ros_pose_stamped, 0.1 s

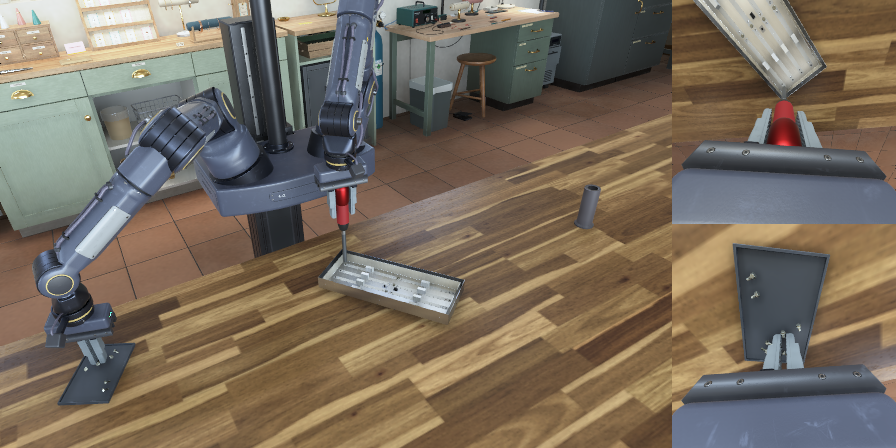R 372 -578 16, -6 2 -100, -29 -96 0, 6. L 354 3 165, -4 1 -100, -16 -99 0, 35. Base. Camera 1233 -435 742, -76 37 -53, 46 89 -6
right_pose: {position: {x: 0.3718, y: -0.5780, z: 0.0156}, orientation: {x: -0.989, y: 0.145, z: 0.029, w: 0.005}}
right_gripper: {position: 0.0063}
left_pose: {position: {x: 0.3544, y: 0.0032, z: 0.1654}, orientation: {x: -0.997, y: 0.081, z: 0.021, w: 0.001}}
left_gripper: {position: 0.0350}
base: {forward: 0.0000, left: 0.0000, turn_left: 0.000}

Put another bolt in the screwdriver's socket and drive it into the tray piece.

right_pose: {position: {x: 0.3723, y: -0.5785, z: 0.0144}, orientation: {x: -0.989, y: 0.145, z: 0.029, w: 0.004}}
right_gripper: {position: 0.0003}
left_pose: {position: {x: 0.3552, y: 0.0032, z: 0.1661}, orientation: {x: -0.997, y: 0.080, z: 0.020, w: 0.001}}
left_gripper: {position: 0.0250}
base: {forward: 0.0000, left: -0.0002, turn_left: 0.000}
